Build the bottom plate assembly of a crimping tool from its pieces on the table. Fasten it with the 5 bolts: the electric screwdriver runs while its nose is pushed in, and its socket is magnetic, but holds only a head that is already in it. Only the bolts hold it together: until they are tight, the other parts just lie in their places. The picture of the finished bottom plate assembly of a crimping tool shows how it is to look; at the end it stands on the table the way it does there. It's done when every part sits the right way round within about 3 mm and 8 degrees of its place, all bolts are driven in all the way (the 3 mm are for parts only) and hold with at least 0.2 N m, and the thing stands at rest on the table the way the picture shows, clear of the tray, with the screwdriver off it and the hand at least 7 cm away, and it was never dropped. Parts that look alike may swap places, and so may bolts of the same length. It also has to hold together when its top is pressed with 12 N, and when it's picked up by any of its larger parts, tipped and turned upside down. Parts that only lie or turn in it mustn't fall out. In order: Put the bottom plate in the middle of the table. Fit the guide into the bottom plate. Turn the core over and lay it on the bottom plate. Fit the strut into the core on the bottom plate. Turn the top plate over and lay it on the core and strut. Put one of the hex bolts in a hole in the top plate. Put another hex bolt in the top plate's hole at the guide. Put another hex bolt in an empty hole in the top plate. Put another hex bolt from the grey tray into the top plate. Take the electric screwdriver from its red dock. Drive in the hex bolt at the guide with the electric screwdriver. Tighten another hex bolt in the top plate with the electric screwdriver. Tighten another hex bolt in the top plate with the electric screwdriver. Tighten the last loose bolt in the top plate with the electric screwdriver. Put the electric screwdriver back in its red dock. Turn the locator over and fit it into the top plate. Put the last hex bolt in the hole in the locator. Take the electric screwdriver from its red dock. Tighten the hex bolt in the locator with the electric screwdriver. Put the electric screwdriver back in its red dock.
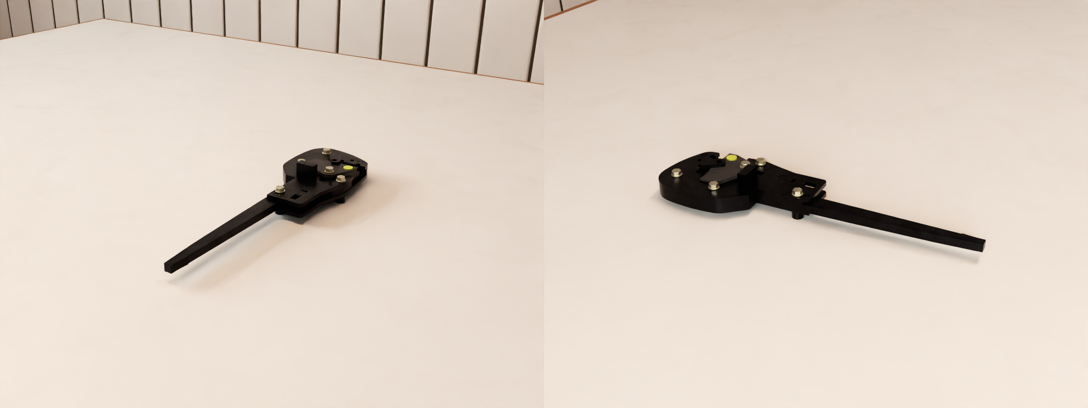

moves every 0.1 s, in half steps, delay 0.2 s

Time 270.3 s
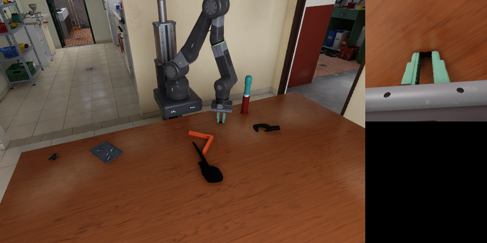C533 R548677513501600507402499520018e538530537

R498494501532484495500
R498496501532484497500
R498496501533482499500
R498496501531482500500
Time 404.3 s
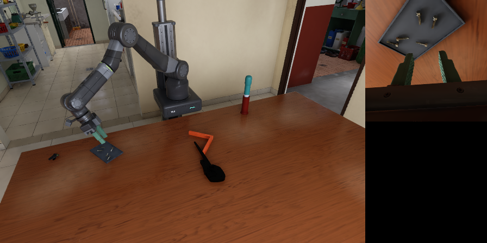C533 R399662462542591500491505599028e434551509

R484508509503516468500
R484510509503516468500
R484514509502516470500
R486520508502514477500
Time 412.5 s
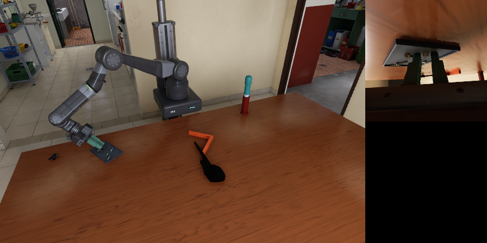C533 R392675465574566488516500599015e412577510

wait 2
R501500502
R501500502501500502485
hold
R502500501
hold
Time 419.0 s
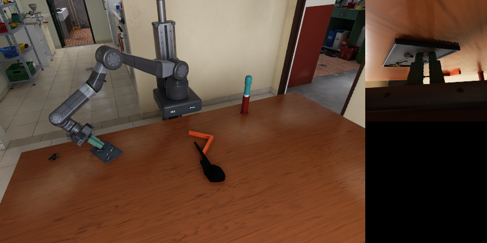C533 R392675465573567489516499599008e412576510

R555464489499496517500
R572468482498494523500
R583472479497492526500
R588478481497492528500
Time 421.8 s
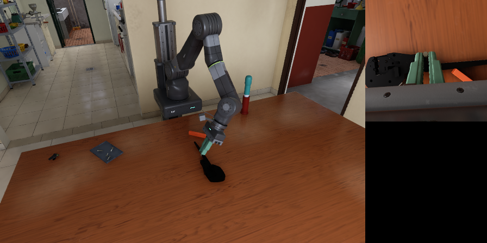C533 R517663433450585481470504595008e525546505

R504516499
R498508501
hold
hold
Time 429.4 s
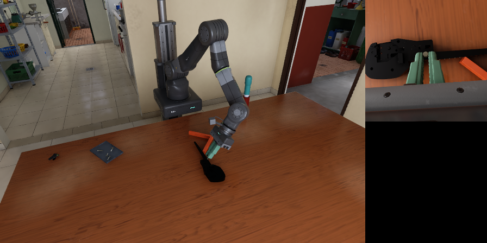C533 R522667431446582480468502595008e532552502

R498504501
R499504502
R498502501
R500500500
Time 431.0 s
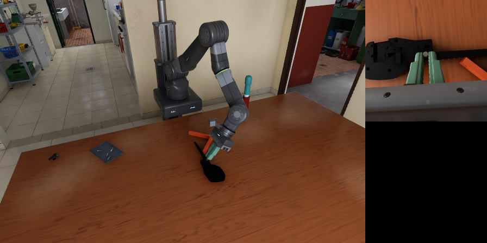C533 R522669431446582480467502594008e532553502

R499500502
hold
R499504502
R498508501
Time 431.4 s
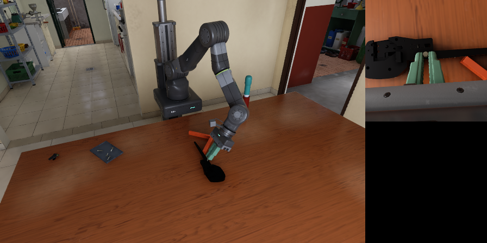C533 R522669431446582480467502594008e532554502

R498508501
hold
R501498502500500500515
R500498500500500500507
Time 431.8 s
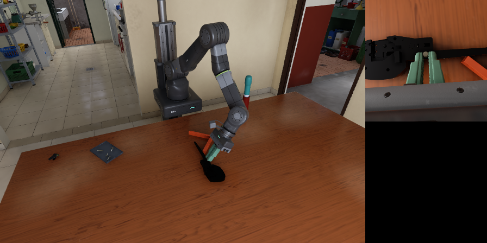C533 R522671431446582480467502594008e533555501

hold
hold
R499498502
hold
hold
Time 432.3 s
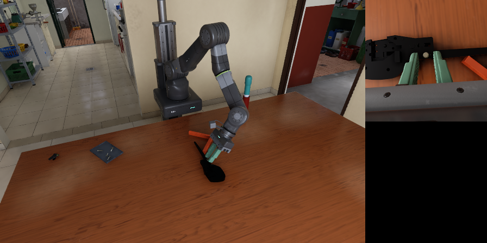C533 R522671431446582480467502594023e533555501

hold
hold
hold
hold
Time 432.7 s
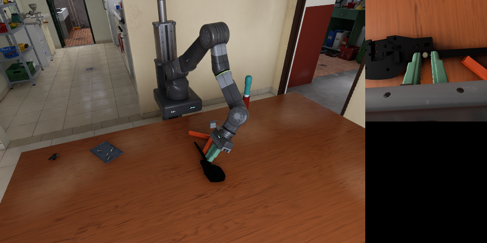C533 R522671431446582480467502594015e533555501

hold
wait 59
R498488501
R496478501
R477474507502502493500
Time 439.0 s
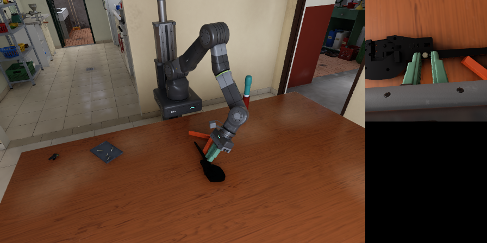C533 R522670431446582480467502594015e533555501

R449476510504502484500
R423482515504502478500
R410492521505504474500
R407498522506504471500
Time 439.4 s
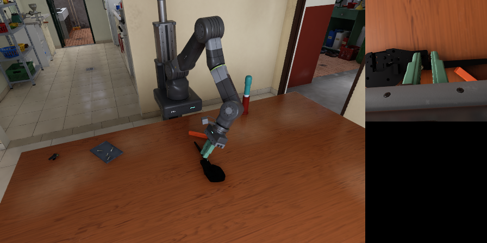C533 R515665433453586482468502595015e527549503

R406498520506504471500
R407498522506504471500
R407498524506504471500
R405498525506504471500
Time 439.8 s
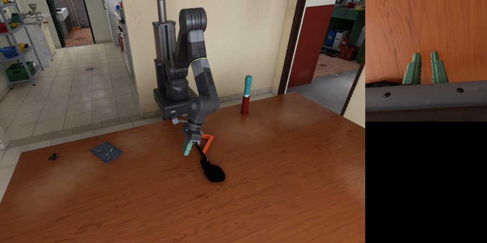C533 R494665437472595487472504596015e510540504

R405500525506504471500
R407500522506504471500
R409498524508504471500
R407496522508504471500
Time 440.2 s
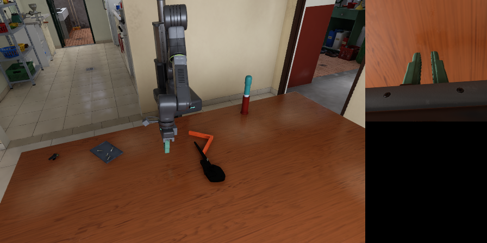C533 R473665442495600493476506597015e492536505

R405496523506504471500
R404496521506504471500
R404496521506504471500
R406498520506504471500
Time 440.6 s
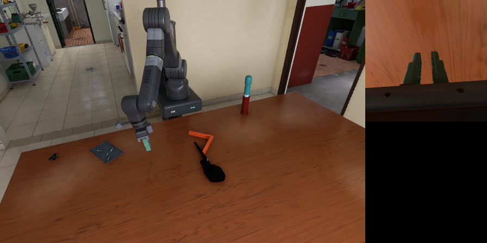C533 R452665447518598498481506598015e473538504

R408498522507504473500
R408496522507504473500
R407496522506504471500
R403500523506504471500
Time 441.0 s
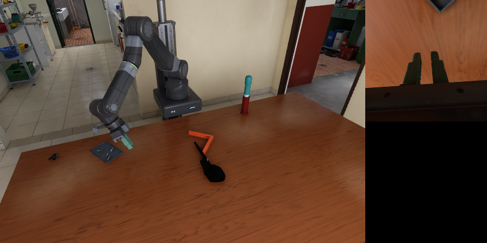C533 R431665451539592502485505599015e453545503

R405504523506504471500
R408508522506504471500
R410510521506504471500
R418512519505504474500
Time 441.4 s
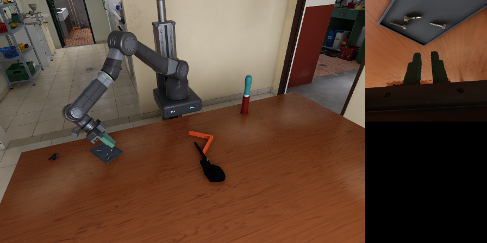C533 R409665456559581504489503599015e433559503

R427512514506502477500
R455514509504502484500
R483518505
R499512502499500498500
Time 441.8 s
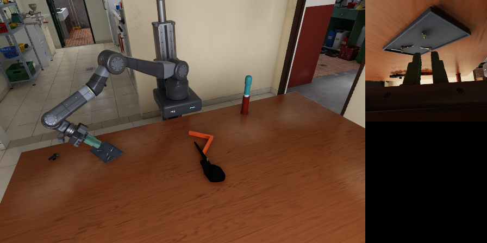C533 R391668459573568506492500600015e416579503

hold
hold
hold
hold
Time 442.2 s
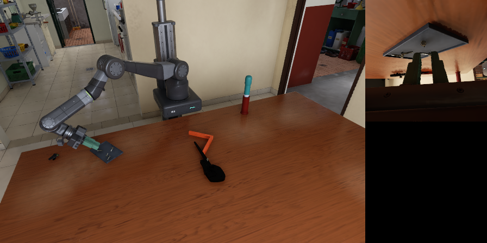C533 R390670459575566506492500600015e414585503

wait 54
R502502499
R502506499500502500500
R502508499500504500500
R502508499501504502500
R502508499
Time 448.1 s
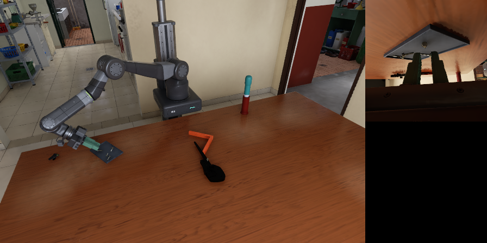C533 R390671459574566506492500600015e414585503

R502508501
R502508501
R502506501
R500504500
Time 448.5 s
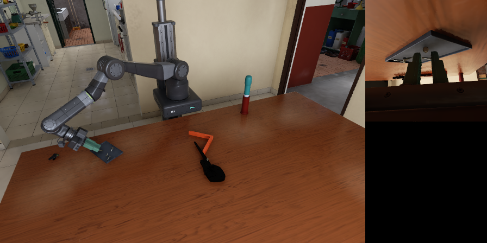C533 R391673459574567505494500600015e414586503

R501504502
R501504502
R501502502
R502498501
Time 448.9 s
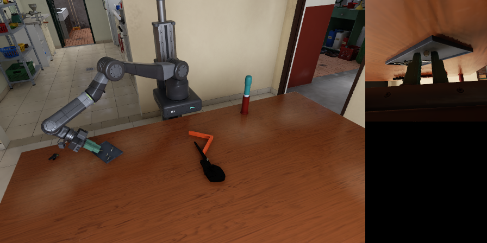C533 R391675458574567505494500600015e413587502

hold
hold
R501498502
hold
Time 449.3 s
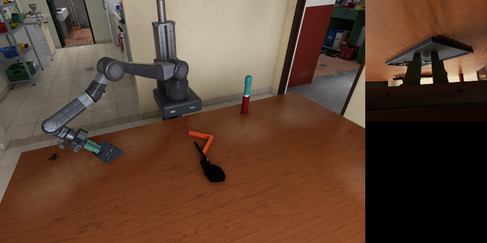C533 R391675459574567505494500600015e413587502

hold
hold
hold
R501500502500500500485
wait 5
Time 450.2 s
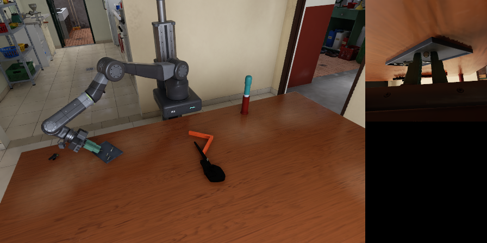C533 R390675458574567504494500600009e413588502

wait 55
R502498501
R502490501
R504478501
R522468498497498505500
R542464492495496512500
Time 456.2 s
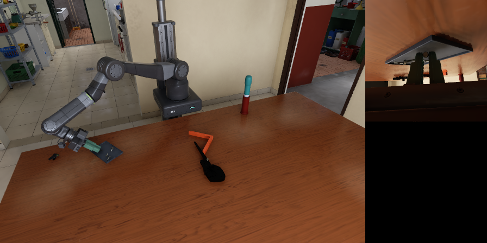C533 R391674458574567505494500600008e413587502

R562464485493494519500
R578470480492494523500
R585476478491494526500
R584478474489492526500
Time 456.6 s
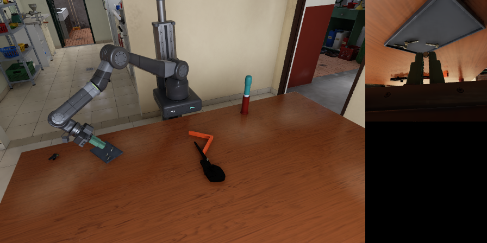C533 R401667456567574504491503600008e421573502

R584482474491492527500
R586488474491492527500
R588494473489492526500
R590496473489492526500
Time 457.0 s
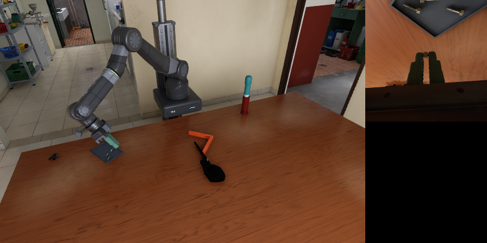C533 R420663450550587501484508598008e439555502

R588496473491492527500
R587494471491492527500
R586494472489492526500
R584494474489492526500
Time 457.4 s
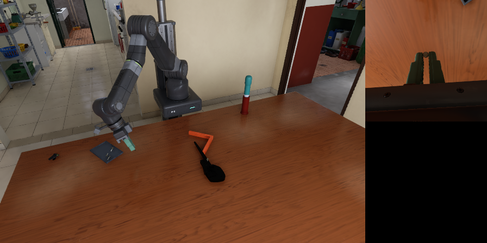C533 R440662443531595497476511596008e457544502

R587496476489492526500
R590496474489492526500
R590498474489494526500
R588498473489494526500
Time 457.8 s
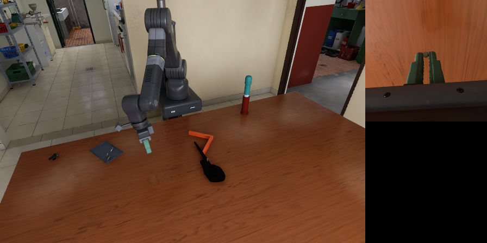C533 R459662437511599490467513594008e475538503

R586496472489492526500
R587496469489492526500
R587498469489492528500
R586500472491492527500
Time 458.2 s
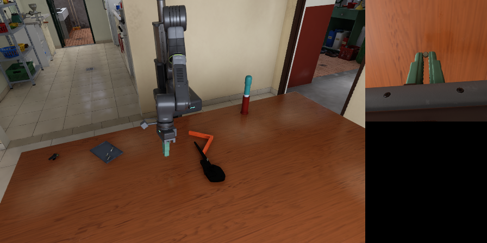C533 R478661430492598483459513591008e491537504

R586502474491492526500
R586504474489492526500
R586504472489492526500
R586504472488492524500
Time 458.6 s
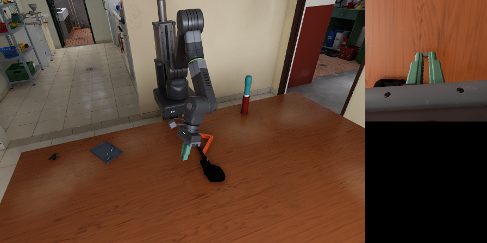C533 R498662423473593475452510587008e507541502

R576508476489492522500
R562512483493494519500
R535516490495496512500
R512520499
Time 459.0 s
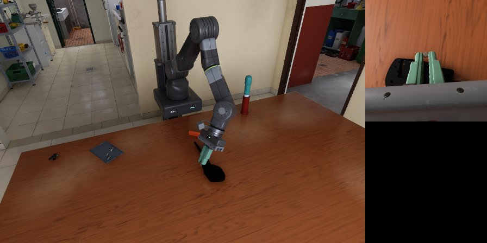C533 R516663417458584466445507583008e522549500

R501514502
hold
hold
hold
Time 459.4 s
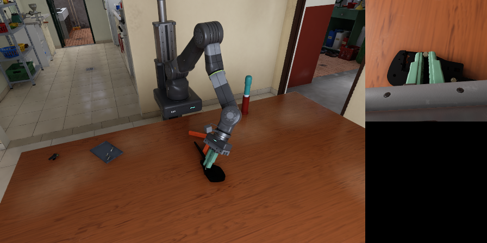C533 R519667417455582464444506582008e526553498

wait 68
R498500501
R499502502502500499500
R499504502
R499504502
R496504501
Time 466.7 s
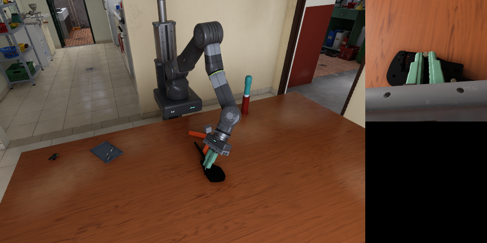C533 R519667417456582464444506583008e526553498

R498502501
R500500500
R500500500
R501500502
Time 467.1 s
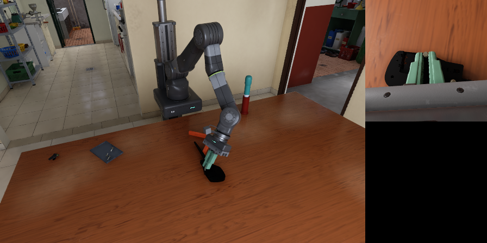C533 R518668417456582465444505583008e526554498

R503498503
R501498504
R497498505
R494500502
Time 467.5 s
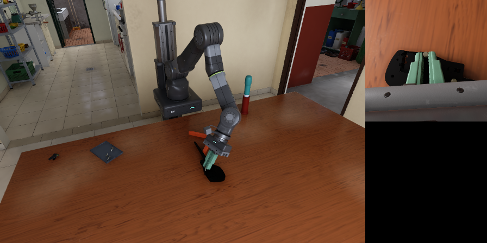C533 R519668417456582464444505583008e526554498

R496500499
R498500499
R499500498
R502500499
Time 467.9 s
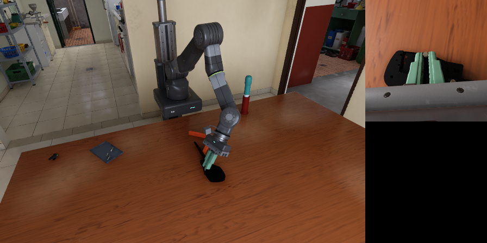C533 R518669417456582465444505583008e526554498

hold
R501498502
hold
R499500502
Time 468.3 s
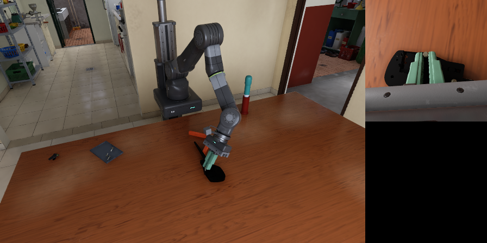C533 R519669416456582465444505583008e526555497

hold
R498502501
R498504501
hold
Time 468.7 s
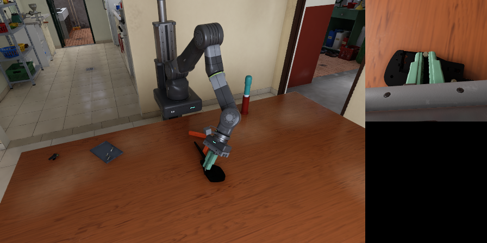C533 R518669417456582464444505583008e526555497

R501500502500500500515
R501498502500500500507
hold
hold
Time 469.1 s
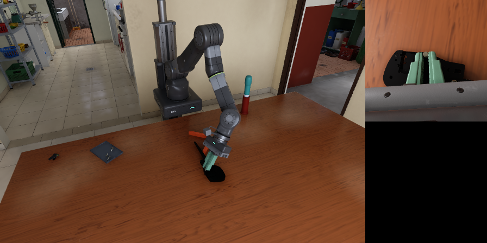C533 R518670416456582465444505583008e526555497

hold
hold
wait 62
R499490502
R499480502
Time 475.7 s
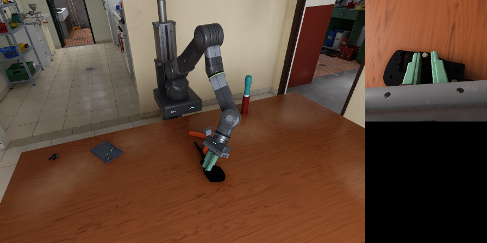C533 R519670416456582465444505583015e526555497

R488476508503506495500
R473478516507514490500
R460484522510520485500
R455494525511524480500
